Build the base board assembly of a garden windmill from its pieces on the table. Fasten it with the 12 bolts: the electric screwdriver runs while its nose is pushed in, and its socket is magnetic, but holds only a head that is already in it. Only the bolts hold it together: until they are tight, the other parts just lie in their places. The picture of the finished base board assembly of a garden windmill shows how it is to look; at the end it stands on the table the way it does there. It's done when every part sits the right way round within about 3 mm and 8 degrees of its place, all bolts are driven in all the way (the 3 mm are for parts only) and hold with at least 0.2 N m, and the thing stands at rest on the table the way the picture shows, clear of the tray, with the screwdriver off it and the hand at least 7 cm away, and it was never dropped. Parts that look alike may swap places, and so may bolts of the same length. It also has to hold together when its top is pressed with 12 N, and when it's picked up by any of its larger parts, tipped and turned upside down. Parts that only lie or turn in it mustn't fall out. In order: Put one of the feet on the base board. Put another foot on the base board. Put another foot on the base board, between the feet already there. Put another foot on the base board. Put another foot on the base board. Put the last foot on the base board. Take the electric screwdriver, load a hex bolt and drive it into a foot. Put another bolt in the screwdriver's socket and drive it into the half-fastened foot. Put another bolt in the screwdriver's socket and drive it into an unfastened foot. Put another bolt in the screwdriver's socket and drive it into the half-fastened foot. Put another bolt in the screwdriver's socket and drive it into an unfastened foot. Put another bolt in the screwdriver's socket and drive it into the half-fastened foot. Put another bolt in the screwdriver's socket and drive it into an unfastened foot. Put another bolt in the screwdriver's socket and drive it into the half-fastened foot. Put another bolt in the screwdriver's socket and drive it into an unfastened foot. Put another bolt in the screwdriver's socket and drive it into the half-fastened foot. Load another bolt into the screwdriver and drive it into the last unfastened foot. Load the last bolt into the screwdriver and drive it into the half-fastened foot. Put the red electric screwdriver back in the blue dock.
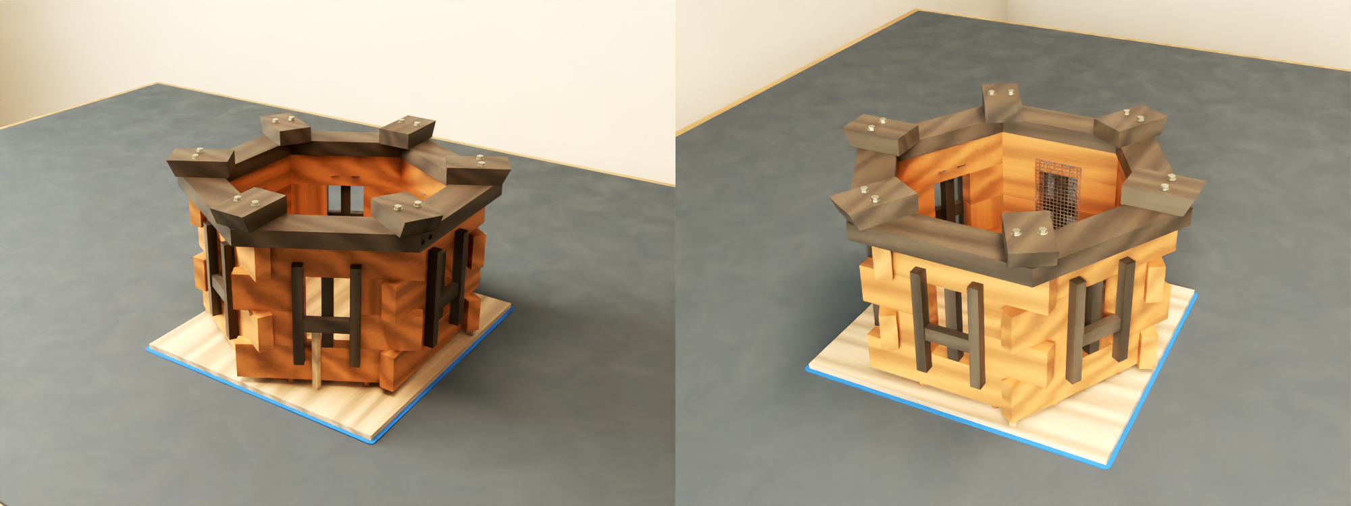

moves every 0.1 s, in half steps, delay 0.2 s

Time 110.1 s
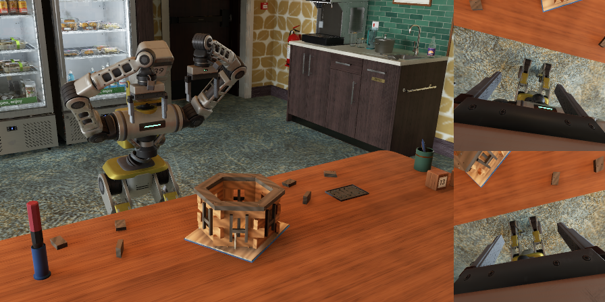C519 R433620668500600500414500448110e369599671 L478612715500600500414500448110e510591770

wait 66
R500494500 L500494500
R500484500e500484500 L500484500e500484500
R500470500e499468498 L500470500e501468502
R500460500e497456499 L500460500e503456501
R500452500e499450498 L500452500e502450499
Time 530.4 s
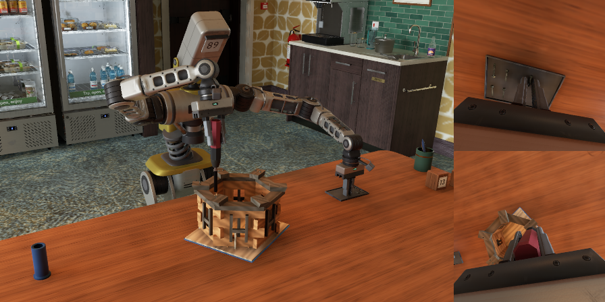C519 R495615589514595473411500455030e420584617 L624703694500600500415500448012e590631756

hold
R500498500
hold
hold
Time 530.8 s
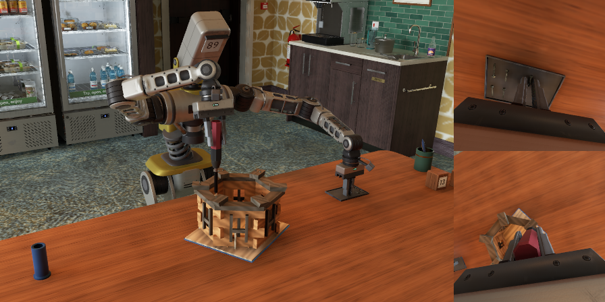C519 R495615589512595472408500460030e421584617 L624703694500600500415500448012e590631756

hold
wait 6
R500500500 L500504500500500500488
R501508502
R501514502 L498504501
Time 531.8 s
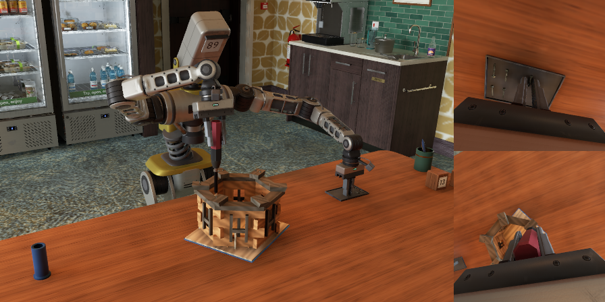C519 R495615589512595473408500460030e421584617 L624703694500600500415500448012e590631756

R501512502
R500508500
R500508500
R500508500
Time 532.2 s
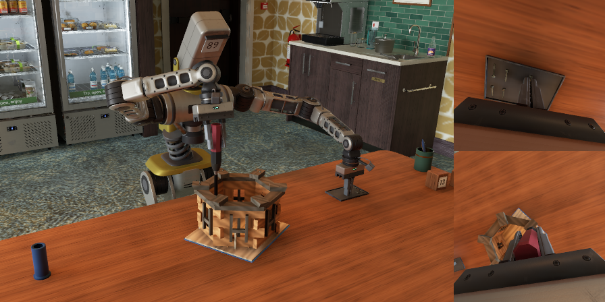C519 R495618589512595472408500460030e420585617 L624703694500600500415500448002e590631756

R500514500
R500516500
R502514499
R502512499
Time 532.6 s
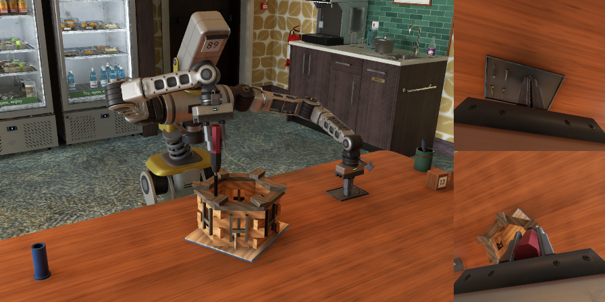C519 R495619589512595472408500460030e420586617 L624703694500600500415500448002e590631756

hold
hold
hold
hold
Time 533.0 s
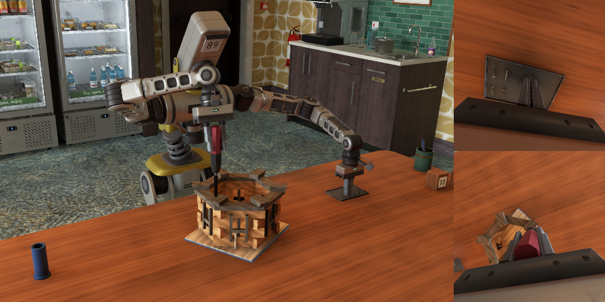C519 R495619590512595472408500460030e420586617 L623703694500600500415500448002e590631756

L500502500
L500498500
L498492501
L497482497498504501500
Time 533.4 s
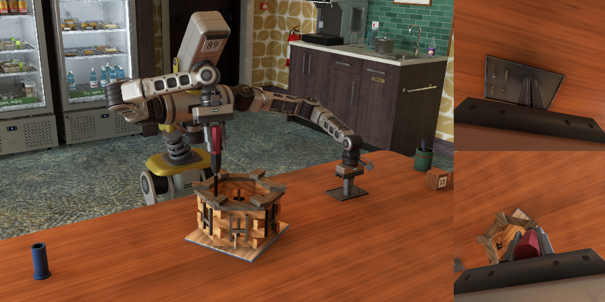C519 R495619590512595472408500460030e420586617 L623703694500600500415500448002e590631756

L492472493497508503500
L483462486496514506500e502482504
L473454479493524508500
L459454473487536510500
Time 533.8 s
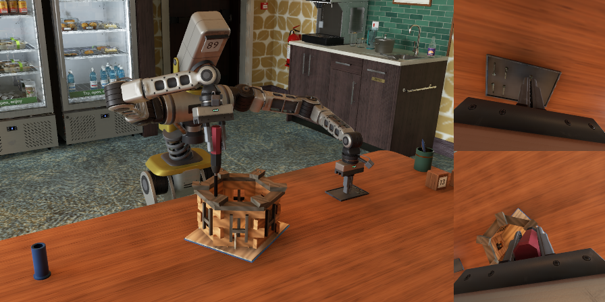C519 R495619590512595472408500460030e420586617 L622699693499600499413498451002e590630757

L447456465483544515500
R502512499 L440456459481548515500
L439458458478550514500
L436460457477548513500
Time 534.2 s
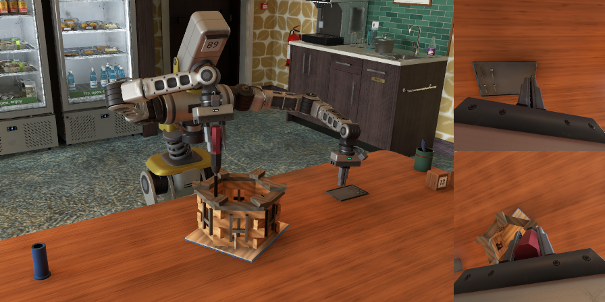C519 R495620590512595472408500460030e420586617 L613689688490599491404488475002e590627758

L436462457476548511500
R499512498 L436464457474548510500
L435466455471546509500
L433466454468544508500
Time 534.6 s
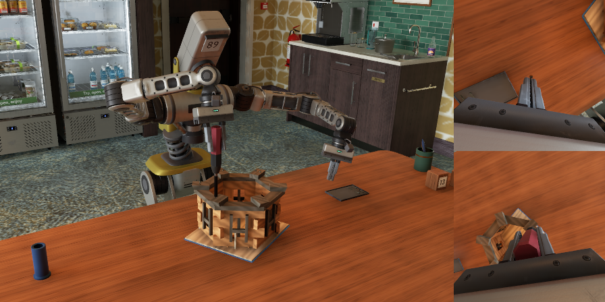C519 R495620590512595472408500460030e420586617 L599680678475595481404478515002e591626757

R502510499 L433466454468544506500
L435464455465544505500
L435464455465542505500e502502486
L440468461469536503500
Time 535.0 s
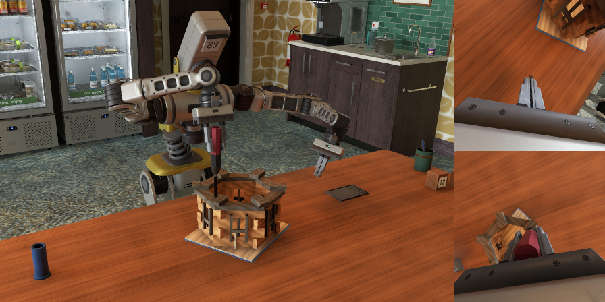C519 R495620589512595472408500460030e419586616 L585672669461587470417481552002e591628755

L449472466472530502500
R500510500 L464480475478522501500
L477486484485514500500
L488492492
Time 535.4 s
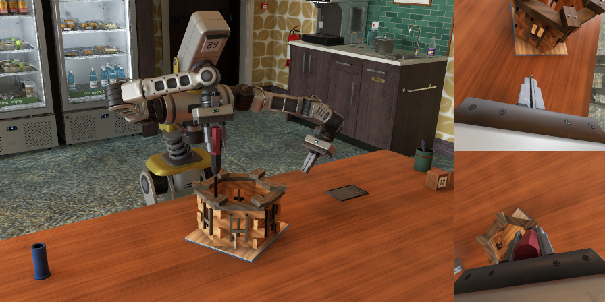C519 R495620589512595472408500460030e420586617 L571665660450578463436495577002e591629752

L497498497498502501500
hold
hold
R499512498
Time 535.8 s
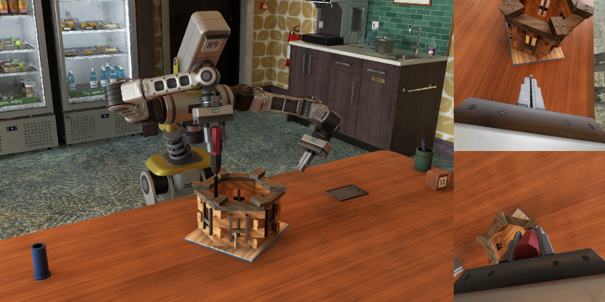C519 R495620590512595472408500460030e419586616 L568663658447575461441501581002e591630751

hold
hold
R502510499
hold
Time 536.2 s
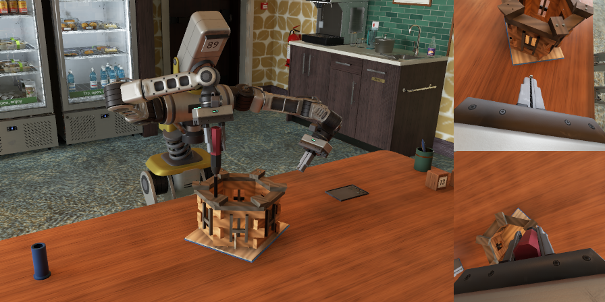C519 R495620589513595472408500460030e419586616 L568663658447575461441500581002e591630751

hold
hold
hold
hold
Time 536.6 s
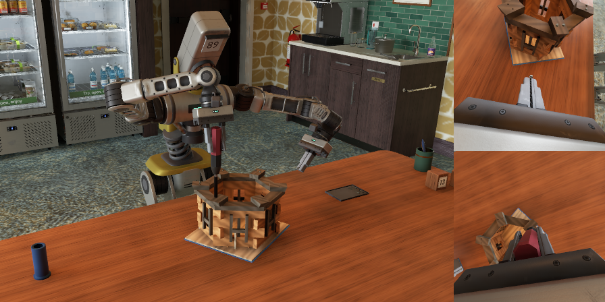C519 R495620589512595472408500460030e419586616 L568663658447575461441500581002e591630751

R500512500
hold
hold
hold
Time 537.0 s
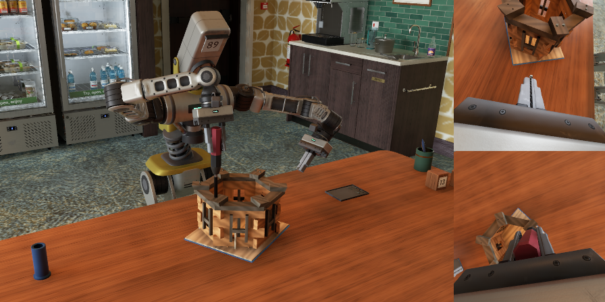C519 R495620590512595472408500460030e419586616 L568663658447575461441500581002e591630751

hold
hold
hold
hold
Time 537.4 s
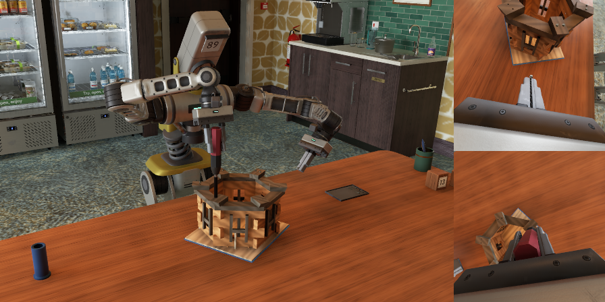C519 R495621590512595472408500460030e419586616 L568663658447575461441500581002e591630751

hold
hold
hold
hold
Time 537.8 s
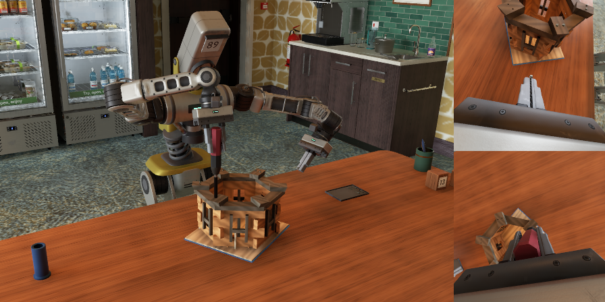C519 R495621590512595472408500460030e419586616 L568663658447575461441500581002e591630751

R499512498
hold
hold
hold
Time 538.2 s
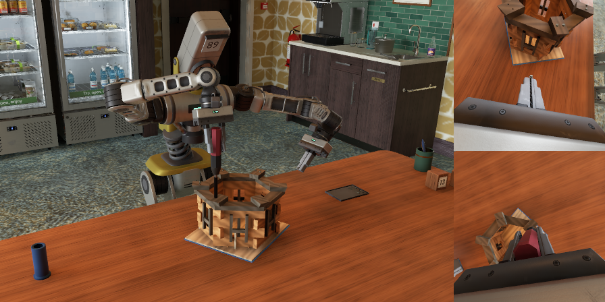C519 R495621589512595472408500460030e419587616 L568663658447575461441500581002e591630751

hold
hold
hold
hold
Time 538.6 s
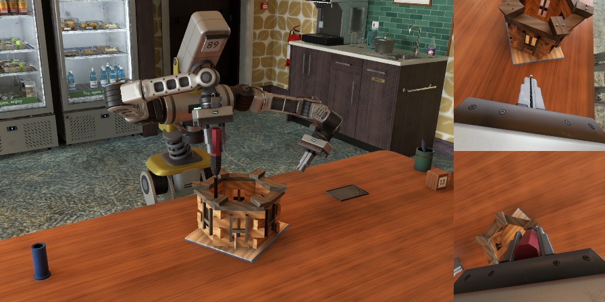C519 R495621589513595472409500459030e419587616 L568663658447575461441500581002e591630751

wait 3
R502508499
R502504499
R503496501
R503486503502500499500
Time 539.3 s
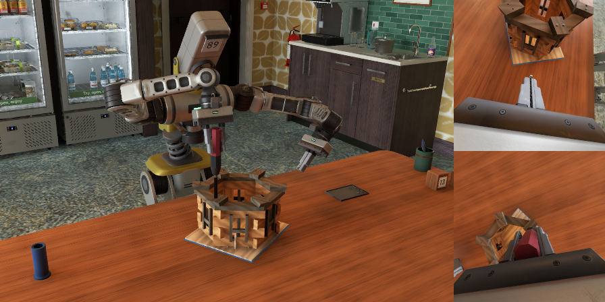C519 R495621589512595472408500460030e419587616 L568663658447575461441500581002e591630751

R509476509505500496500
R518464520507500490500
R526466532508500488500
R535476537511500486500
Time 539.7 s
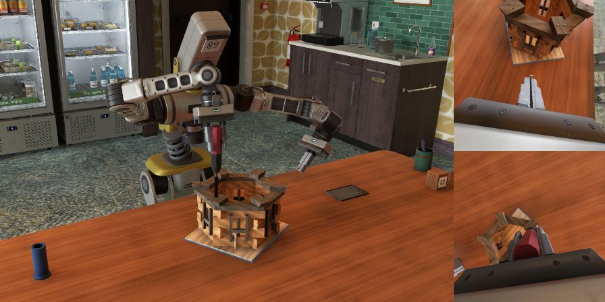C519 R496618590513596474408501460030e420586617 L568663658447575461441500581002e591630751

R542482544514500483500e510494502
R547488549515500480500 L500500500
R548494553515500480500
R548502553515500480500
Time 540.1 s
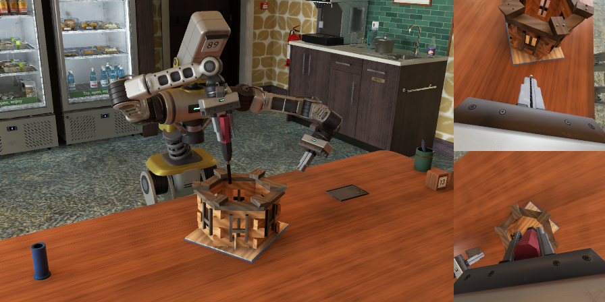C519 R503613598524595482409515461030e423584617 L568663658447575461441500581002e591629751

R548506553515500480500
R548510553515500480500
R548516553515500480500
R548520553515500480500e508516494
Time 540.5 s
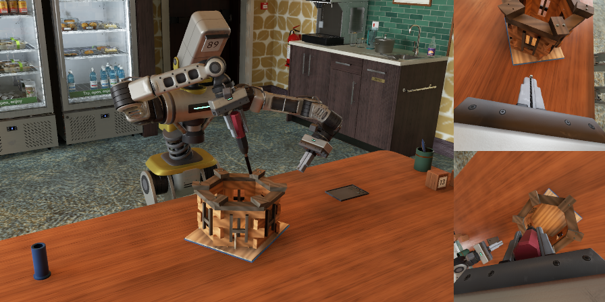C519 R514613610538592492413533464030e425586616 L568663658447575461441500581002e591629751

R550524552515500480500
R550526552515500480500
R553530553515500480500
R555532552515500480500
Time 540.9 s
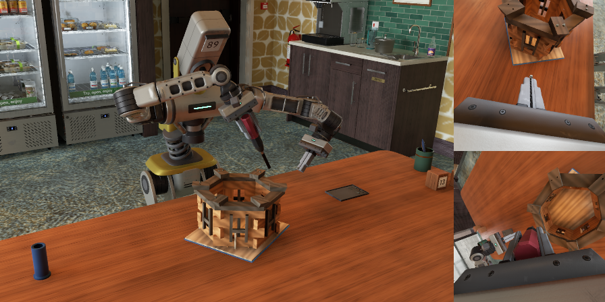C519 R525618621552585502419550469030e428590615 L568663658447575461441500581002e591629751

R551534549513500481500
R543534542510500484500
R536530534507500490500e522514501
R526522523504500494500
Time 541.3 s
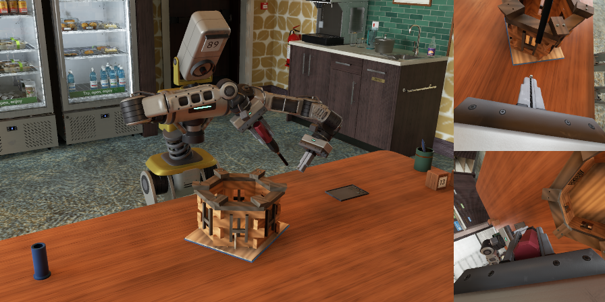C519 R537625632564576511428564475030e433597613 L568663658447575461441500581002e591629751

R515514513
R507508506
R503502503 L500498500
hold
